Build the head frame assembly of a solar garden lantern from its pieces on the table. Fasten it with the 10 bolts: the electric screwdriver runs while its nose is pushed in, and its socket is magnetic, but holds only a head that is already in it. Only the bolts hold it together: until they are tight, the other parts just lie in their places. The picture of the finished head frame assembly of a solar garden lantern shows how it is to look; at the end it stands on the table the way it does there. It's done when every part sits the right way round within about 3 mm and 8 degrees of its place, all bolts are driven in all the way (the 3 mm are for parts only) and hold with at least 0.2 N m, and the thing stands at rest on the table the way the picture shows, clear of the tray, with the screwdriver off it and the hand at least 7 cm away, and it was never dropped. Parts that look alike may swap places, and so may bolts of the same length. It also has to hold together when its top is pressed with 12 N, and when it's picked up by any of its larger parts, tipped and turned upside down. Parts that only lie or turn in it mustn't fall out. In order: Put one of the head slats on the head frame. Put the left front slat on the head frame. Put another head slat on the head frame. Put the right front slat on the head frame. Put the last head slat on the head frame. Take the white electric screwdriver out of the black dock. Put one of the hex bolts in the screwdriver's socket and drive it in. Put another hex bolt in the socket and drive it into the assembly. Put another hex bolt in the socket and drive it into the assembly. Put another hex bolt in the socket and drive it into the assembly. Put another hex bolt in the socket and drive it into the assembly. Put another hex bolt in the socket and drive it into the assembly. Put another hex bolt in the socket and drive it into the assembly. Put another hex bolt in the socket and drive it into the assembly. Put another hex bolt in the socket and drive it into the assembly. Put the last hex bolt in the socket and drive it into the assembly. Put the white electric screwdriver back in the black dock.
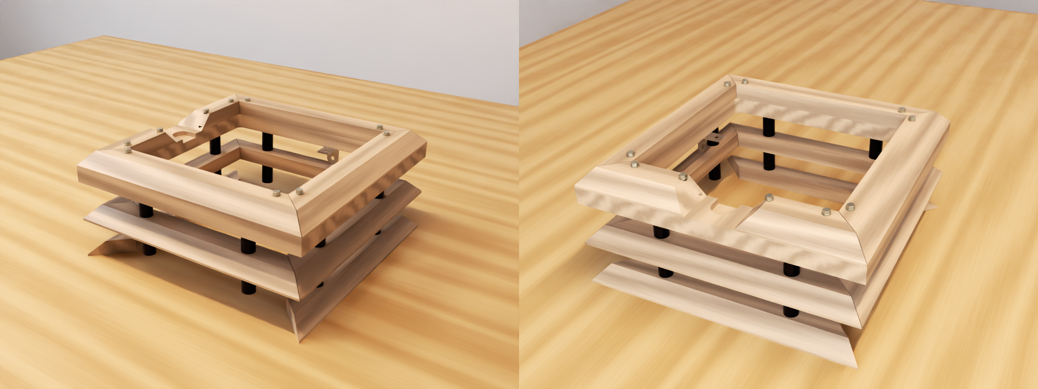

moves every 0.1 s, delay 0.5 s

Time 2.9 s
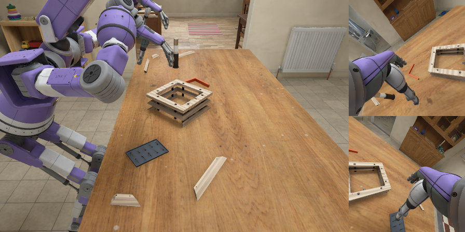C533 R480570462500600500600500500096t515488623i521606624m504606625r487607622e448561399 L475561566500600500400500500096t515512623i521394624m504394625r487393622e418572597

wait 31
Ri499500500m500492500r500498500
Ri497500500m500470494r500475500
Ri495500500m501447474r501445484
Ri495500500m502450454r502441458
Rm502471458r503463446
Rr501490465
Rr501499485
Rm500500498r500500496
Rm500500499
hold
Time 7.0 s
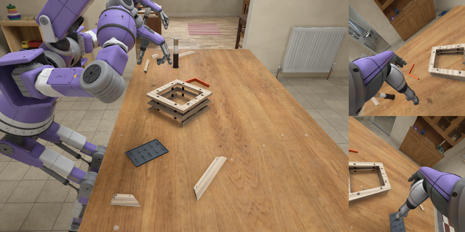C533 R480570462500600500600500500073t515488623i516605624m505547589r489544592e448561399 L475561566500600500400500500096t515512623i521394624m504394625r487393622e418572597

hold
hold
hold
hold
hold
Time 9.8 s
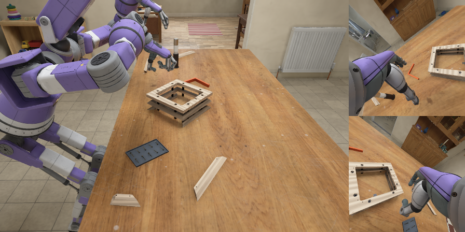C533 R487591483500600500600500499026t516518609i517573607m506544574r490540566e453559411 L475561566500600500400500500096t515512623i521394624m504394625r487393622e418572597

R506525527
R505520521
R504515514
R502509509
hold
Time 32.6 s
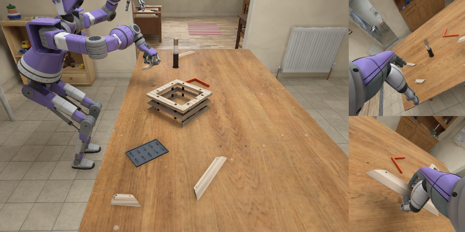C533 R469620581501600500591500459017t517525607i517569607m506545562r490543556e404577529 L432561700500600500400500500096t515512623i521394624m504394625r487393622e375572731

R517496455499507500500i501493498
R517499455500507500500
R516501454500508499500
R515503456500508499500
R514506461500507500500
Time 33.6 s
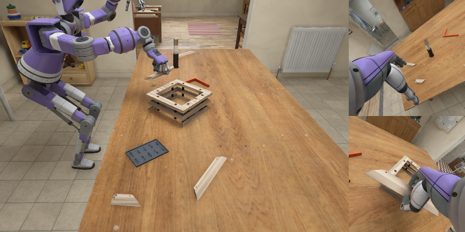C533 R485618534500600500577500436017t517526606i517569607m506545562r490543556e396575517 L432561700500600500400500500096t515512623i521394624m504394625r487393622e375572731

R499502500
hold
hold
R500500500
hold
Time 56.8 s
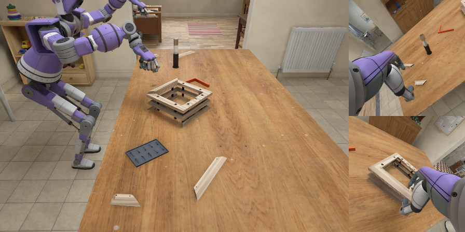C533 R463604531500600500586499448026t516518606i516575607m506544574r490540566e381571503 L444583708500600500402499519029t516484608i516423608m506456574r490460566e365577736

R472482525501490501500 L523542514500509500500t500516501m500500502r500500503
R472483525501490501500 L524542515500509499500t499516502i497484506
R473482524500490501500 L523540515500509499500m500499502
R475482523500491501500 L521538515500509500500m500500501
R478484521500492501500 L519534513501508500500m500500501
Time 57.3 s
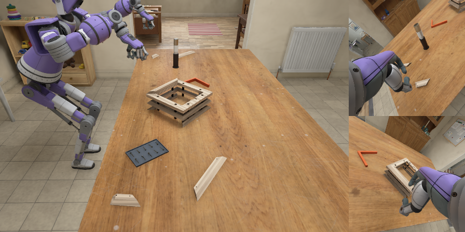C533 R449595543501600499593499462026t516518606i516575607m506544574r490540566e376568500 L455604715499600500406499534002t517466605i519441602m506457571r490460563e366584735

R482488517500494501500 L515528509501507499500
R486491513501495501500 L511521506501505499500
R492495508501497500500 L507513504
R497498504 L503505502501501500500
hold
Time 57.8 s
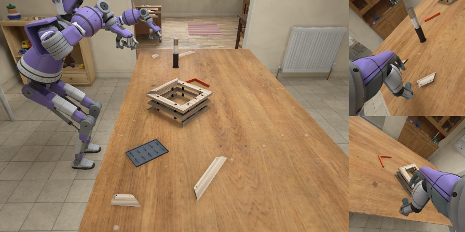C533 R436586555500600499598499478026t516518606i516575607m506544574r490540566e375565500 L467625723499600499413499549026t516482607i516425608m506456574r490459566e377592728

R500500500 L500500501500500500500
hold
hold
hold
hold
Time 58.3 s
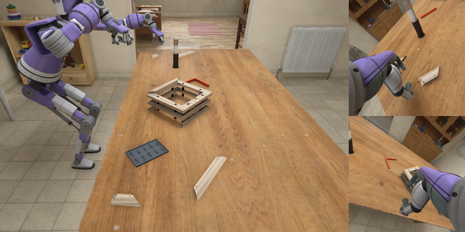C533 R432584559500600500598500483026t516518606i516575607m506544574r490540566e376564501 L470631724499600500416499554026t516482607i516425608m506456574r490459566e381593725

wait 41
L500500499
L498505496498500501500
L496511492497500502500
L493518486495500504500
L491523483493499505500
L489526482492499506500
L489526484492500506500
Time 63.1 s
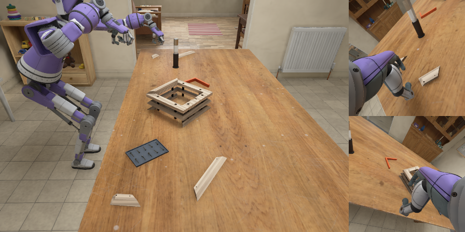C533 R432584559500600500598500483026t516518606i516575607m506544574r490540566e376564500 L469633723499600498416500554026t516482607i516425608m506456574r490459566e381594725

L493522488495500504500e497507500
Re499497500 L496519492497500502500
L499515497
L500513500
L500512500
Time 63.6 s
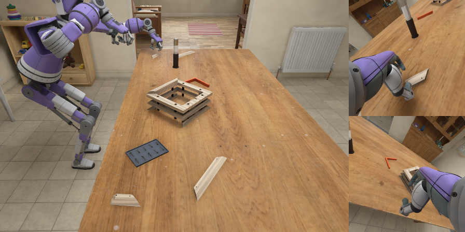C533 R432584559500600500598500483026t516518606i516575607m506544574r490540566e376564500 L464645715489598486416498554026t516482607i516425608m506456574r490459566e378600724

L500509500
L500506500
L500504500
hold
Li500499500
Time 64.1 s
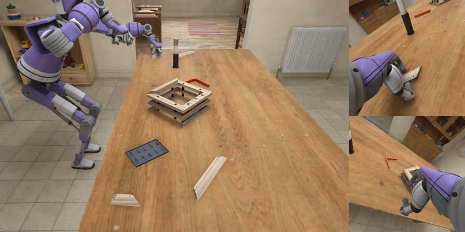C533 R432584559500600500598500483026t516518606i516575607m506544574r490540566e376563500 L463652713488598485416498553026t516482607i516425608m506456574r490459566e378601723

hold
Lt501500500
hold
Li500499501
Lt501498500i500501501
Lt501493500i501507501
Lt501491500i501506500
Lt499497499i500503499m500500499r500500499
Lt499496498i500503498m500500497r500500497
Lt500495498i501504498m500500497
Lm500500497r500500497
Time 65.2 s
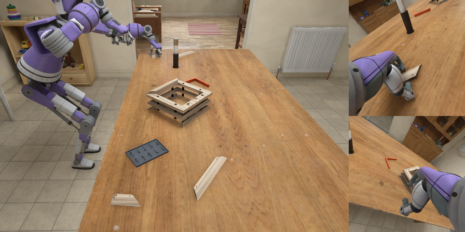C533 R432584559500600500598500483026t516518606i516575607m506544574r490540566e376563500 L464653713489598485415499553023t517480607i517426608m506456574r490459566e378602723

Lt501493499i501506499m500500497r500500497
Lt500493499m500500497r500500497
Li500507498m500500497r500500497
Li501507498m500500497r500500497
Lt500492498m500500497
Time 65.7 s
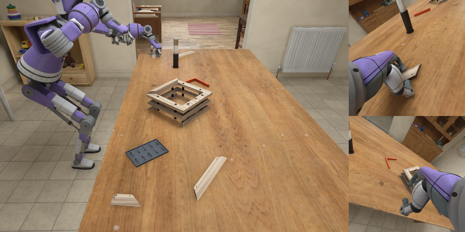C533 R432584559500600500598500483026t516518606i516575607m506544574r490540566e376563500 L463653713488598485415498553017t517475605i517431606m506456571r490459563e378602723

Lm500500497r500499498
Lm500499498
Lm500499498r500499498
Lr499499499
hold
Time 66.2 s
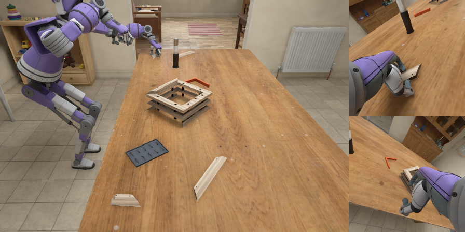C533 R432584559500600500598500483026t516518606i516575607m506544574r490540566e376563500 L463653713488598485416498553016t517475606i517431607m506456566r490459559e378602723

Lr500499499
hold
L500501500
L500500500
L500497500
L500493499
L500487498i501508497
L500481497t501493498
L500476492
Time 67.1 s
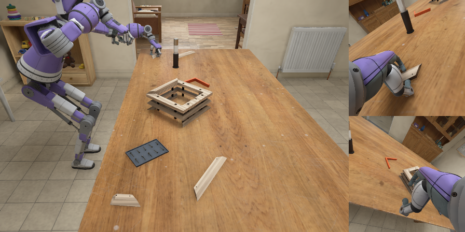C533 R432584559500600500598500483026t516518606i516575607m506544574r490540566e376563500 L463653713488598485415498553017t517475606i518431607m506455562r490457555e378602723

L499473486500501501500
L497470478500502501500
L495471471500503500500
L495476464500504500500
L495480460500504500500
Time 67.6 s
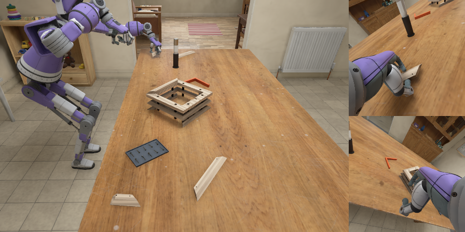C533 R432584559500600500598500483026t516518606i516575607m506544574r490540566e376563500 L463645711488598485415498553016t517475606i517431608m506455562r490457555e377600724

L495483458499503500500
L495483456499504500500e505497498
L494483455500504500500
L494482456500504500500t500493498
L495482455499504500500
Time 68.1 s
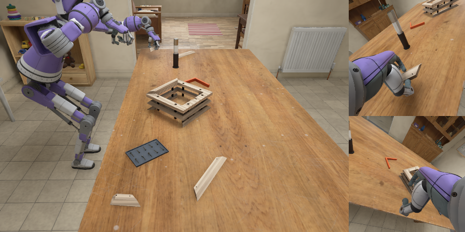C533 R432584559500600500598500483026t516518606i516575607m506544574r490540566e376563500 L461632695487598487419497558016t518475606i517431608m506455562r490457555e377597726

L496483458500504500500
L496485461500503500500
L496489470499502500500
L497492479499502500500
L498494487
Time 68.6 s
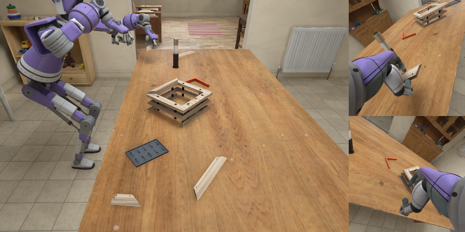C533 R432584559500600500598500483026t516518606i516575607m506544574r490540566e376563500 L457621669487598487423498564016t518475607i517431608m506455562r490457555e382596723

L500497494
hold
hold
hold
hold
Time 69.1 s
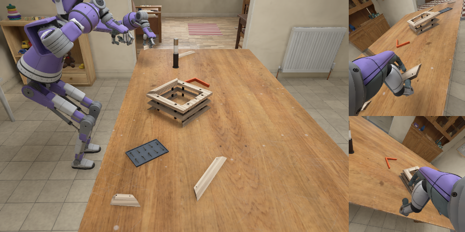C533 R432584559500600500598500483026t516518606i516575607m506544574r490540566e376563500 L455617658486598488425498566016t518475607i517431608m506455562r490457555e387596718

hold
Lt499493498
B500499500
B501497500
B502495500
Li501508496 B503493500
B503491500
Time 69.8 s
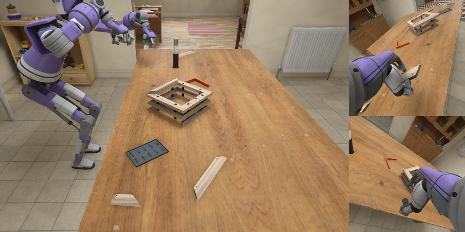C533 R432584559500600500598500483026t516518606i516575607m506544574r490540566e376563500 L455616657486598488425498566016t517475607i517431608m506455562r490457555e388596718

B503489500
B504487500
Lt501493498 B505485500
B506483500
B506481500
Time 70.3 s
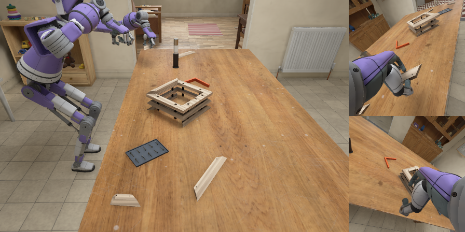C533 R433584556500600500598500483026t516518606i516575607m506544574r490540566e377563497 L457617654486598488425498566016t516475607i517431608m506455562r490457555e389596715

B507480500
B507478500
B508476500
B509475500
Lt500493498 B509473501
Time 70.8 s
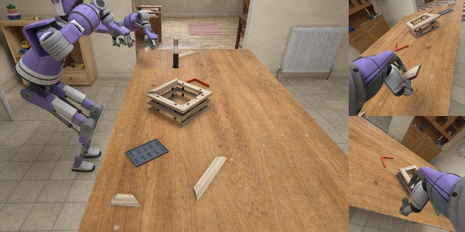C533 R436584548500600500598500483026t516518606i516575607m506544574r490540566e379563489 L459617646486598487425498566016t517475607i517431607m506455562r490457555e391596706

B509471501
L499500500 B510469500
B511469500
B511468500
B511467500
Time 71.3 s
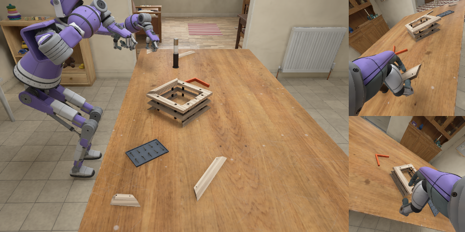C533 R441584534500600500599500483026t516518606i516575607m506544574r490540566e384563476 L464617632486598487425498566016t517475607i517431607m506455562r490457555e396596694

B512465500
B512463500
B513462500
B513463500
B513462501
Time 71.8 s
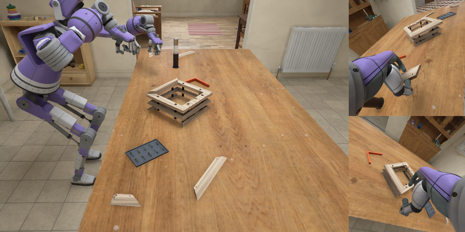C533 R446584519500600500598500483026t516518606i516575607m506544574r490540566e389563459 L469617616486598487425498566016t517475607i517431607m506455562r490457555e401596677

B513460501
B513460500
B513459500
B514459500
B514459500
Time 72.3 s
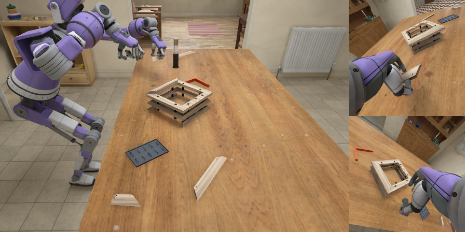C533 R452584499500600500599500483026t516518606i516575607m506544574r490540566e396563439 L475617597486598487425498566016t517475607i517431607m506455562r490457555e408596657

B514458500
B514459500
B514458500
Lt499493498 B514458500
B514459501
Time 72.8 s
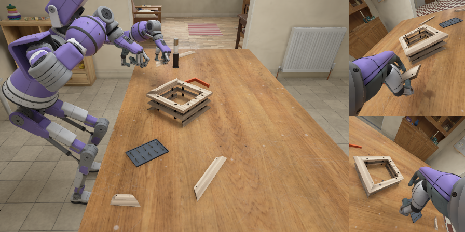C533 R460584475500600500599500483026t516518606i516575607m506544574r490540566e403563418 L483617572486598487425498566016t517475607i517431607m506455562r490457555e415596635

B514459501
B513460500
B513460500
B513460500
B513460500
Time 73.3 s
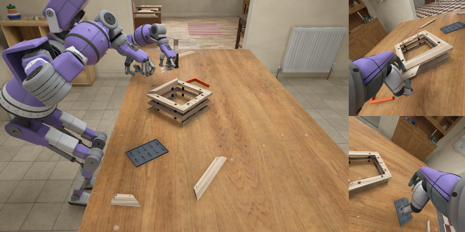C533 R468584452500600500599500483026t516518606i516575607m506544574r490540566e411563395 L491617550486598488425498566016t516475607i517431608m506455562r490457555e422596613

Lt501493498 B513461500
B513463500
B512464500
B512465500
B512466501
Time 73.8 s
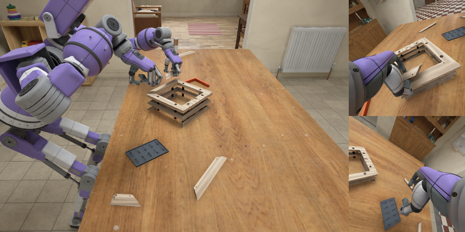C533 R475584431500600500599500483026t516518606i516575607m506544574r490540566e418563374 L498617529486598488425498566016t516475607i517431607m506455562r490457555e429596591

B511467501
B510468500
B510469500
B510471500
B509473500
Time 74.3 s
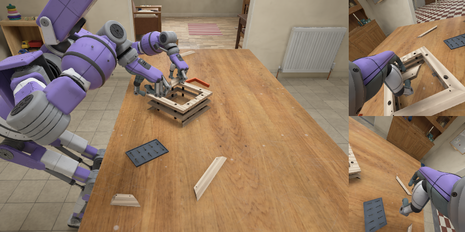C533 R482584412500600500599500483026t516518606i516575607m506544574r490540566e425563355 L504617510486598488425498566016t517475607i517431607m506455562r490457555e436596572

B509474500
B508475500
Lt500493498 B508477500
B507480500
B507481500
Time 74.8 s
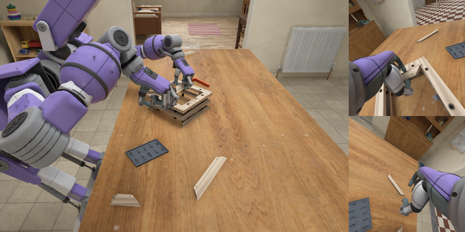C533 R487584396500600500599500483026t516518606i516575607m506544574r490540566e430563339 L510617494486598488425498566016t517475607i517431607m506455562r490457555e441596556

B506482500
B505484500
L500500500 B504486500
B504488500
B504490500
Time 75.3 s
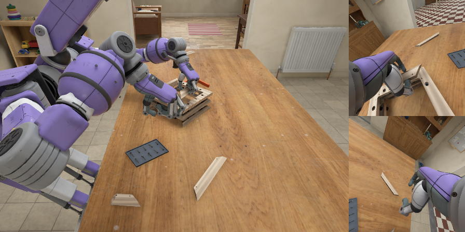C533 R490584386500600500599500483026t516518606i516575607m506544574r490540566e434563327 L513617484486598487425498566016t517475607i517431607m506455562r490457555e445596544

B503492500
B502494500
B501496500
hold
hold
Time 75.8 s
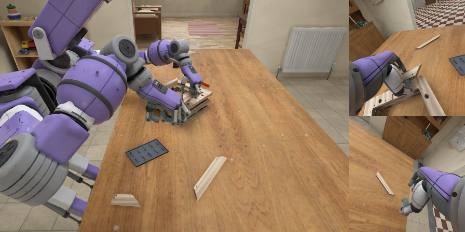C533 R493584378500600500599500483026t516518606i516575607m506544574r490540566e437563320 L516617476486598488425498566016t517475607i517431607m506455562r490457555e447596537

hold
hold
hold
hold
hold
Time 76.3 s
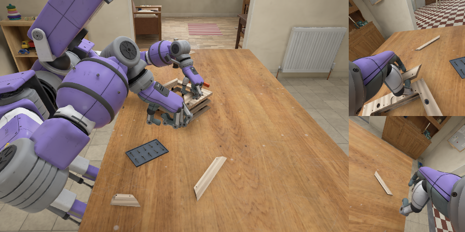C533 R493584377500600500599500483026t516518606i516575607m506544574r490540566e437563318 L516617475486598487425498566016t517475607i517431607m506455562r490457555e448596535

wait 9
L500499502
L499501504
L498504506
L498511506
L499516504
L500517502
L500513501
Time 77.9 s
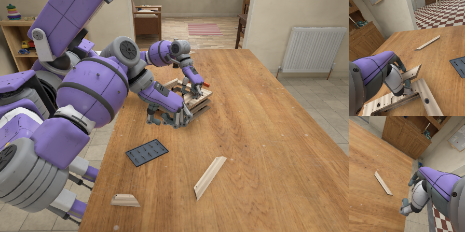C533 R493584377500600500599500483026t516518606i516575607m506544574r490540566e437563318 L516617476486598488425498566016t517475607i517431607m506455562r490457555e448596536

L499508501
hold
hold
hold
hold
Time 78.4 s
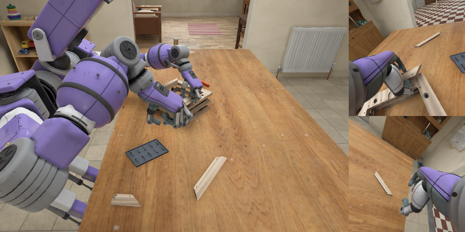C533 R493584377500600500599500483026t516518606i516575607m506544574r490540566e437563318 L516624478486598487425498566016t517475607i517431607m506455562r490457555e445599537

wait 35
Li502509496
hold
hold
hold
hold
hold
hold
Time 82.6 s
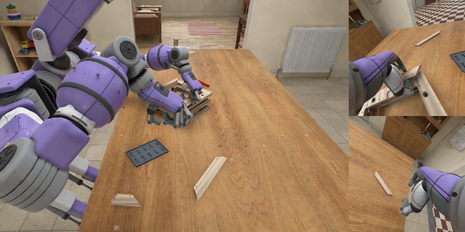C533 R493584377500600500599500483026t516518606i516575607m506544574r490540566e437563318 L515624478486598487425498566016t517475607i518431608m506455562r490457555e445599537

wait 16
L501500502
L502501504499501501500
L503501506498501501500
L503502506498501501500
L502504505498500501500
L501507502
L500508501t501493498
L499508501
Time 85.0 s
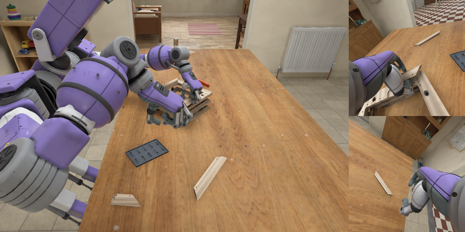C533 R493584377500600500599500483026t516518606i516575607m506544574r490540566e437563318 L516625479485598486425498567016t517475607i518432608m506455562r490457555e445599537

L498505502
L498503502i501508496
L498502502
hold
L499502501
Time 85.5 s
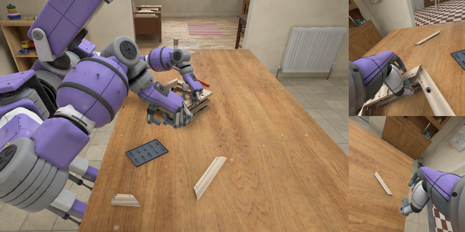C533 R493584377500600500599500483026t516518606i516575607m506544574r490540566e437563318 L516628481484598485426498567016t517475607i518432608m506455562r490457555e444600537

hold
L500502500
L500502500
hold
hold
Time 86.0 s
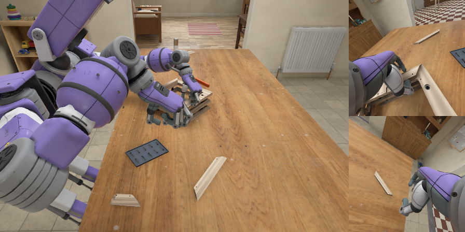C533 R493584377500600500599500483026t516518606i516575607m506544574r490540566e437563318 L516629481484598485426499567016t517475607i517432607m506455562r490457555e443601538

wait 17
Lt500493498
hold
hold
hold
hold
hold
hold
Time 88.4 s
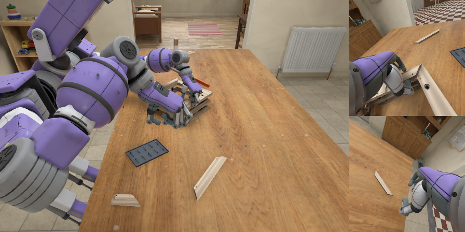C533 R493584377500600500599500483026t516518606i516575607m506544574r490540566e437563318 L516629481484598485426499567017t517475607i518432607m506455562r490457555e443601538

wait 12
Lt500496499i501505498
Lt500499500i500501500
Lt500501500i500499500
L500501500t500502500i500498500
Lt500503500i500498500
Lt499503500i499497500
Lt499505500i499495500m500501504r500501504
Lm500501506r500501505
Lm500500507r500501505
Lm500500506r500501505
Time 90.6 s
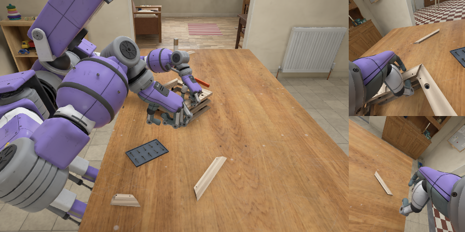C533 R493584377500600500599500483026t516518606i516575607m506544574r490540566e437563318 L515630481484598485425499567019t517477607i518430607m506455562r490457555e442601538

L500499500m500500505r500501505
L500498500m500501504r500501504
L500496500m500500503
L499492500m500500502
L501486502501500499500r500500501
